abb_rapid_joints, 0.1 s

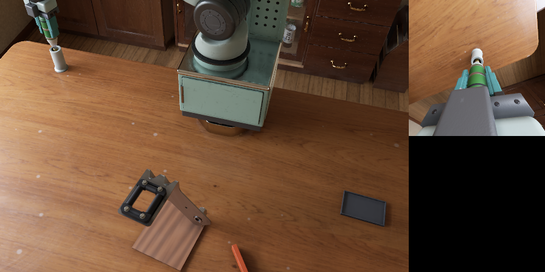R joints 101 55 8 75 -8 51 -75, -58 -619 162, 1 0 -100, -27 -96 0, 38. Camera 923 170 1002, -62 -16 -77, -26 96 1
MoveAbsJ [100.7,54.6,8.3,75.4,-7.7,50.6,-75.4], vmax, fine, tool0;
g_MoveTo 37.5;

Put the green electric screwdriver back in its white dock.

MoveAbsJ [100.7,55.6,8.2,75.3,-7.8,49.6,-75.5], vmax, fine, tool0;
g_MoveTo 27.6;
